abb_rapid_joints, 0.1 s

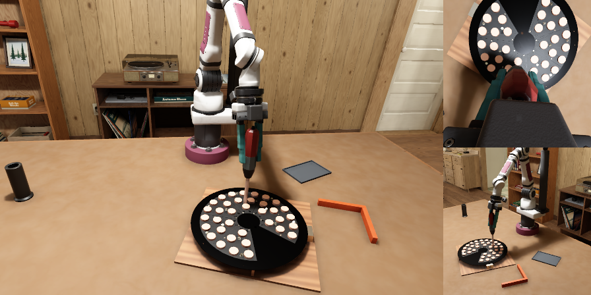R joints -11 8 126 -11 37 -5, 351 67 177, 26 3 -97, 15 -99 0, 32. Camera 951 -117 520, -88 16 -46, 16 99 4
MoveAbsJ [-11.5,8.0,125.6,-11.2,36.6,-4.8], vmax, fine, tool0;
g_MoveTo 32.0;

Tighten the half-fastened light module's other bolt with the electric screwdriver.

MoveAbsJ [-11.5,8.4,125.9,-11.0,35.8,-4.5], vmax, fine, tool0;
g_MoveTo 19.8;
